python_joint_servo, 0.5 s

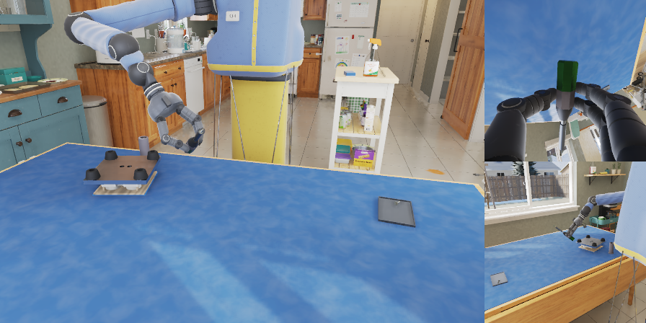R joints 75 39 -89 100 -46 2 9, 797 22 177, 11 64 -76, -76 55 35, 25, tips 0 -24 176, 15 24 178, -15 23 178. Torso joints 782. Base. Camera 1710 476 522, -88 -28 -38, -30 95 0
arm.servo_j([1.303, 0.677, -1.547, 1.742, -0.803, 0.040, 0.156])
arm.gripper.move(0.025)
arm.move_thumb(0.000, -0.024, 0.176)
arm.move_index(0.015, 0.024, 0.178)
arm.move_middle(-0.015, 0.023, 0.178)
torso.move(0.782)
base.move(0.000, 0.000, 0.000)

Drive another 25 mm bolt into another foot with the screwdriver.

arm.servo_j([1.175, 0.782, -1.420, 1.776, -0.685, 0.098, 0.566])
arm.gripper.move(0.011)
arm.move_thumb(0.000, 0.005, 0.163)
arm.move_index(0.015, 0.000, 0.169)
arm.move_middle(-0.015, 0.001, 0.169)
torso.move(0.777)
